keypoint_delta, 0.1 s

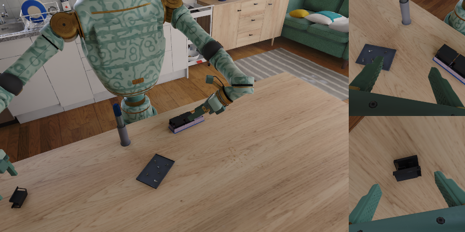R -618 650 462, 1 100 0, -3 0 100, 87. L 53 552 695, -76 64 12, 37 26 89, 75. Base. Camera 1517, -3 63 78, 100 5 0

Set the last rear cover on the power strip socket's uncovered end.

R500510500500499495499500504 L500500500 B500500500
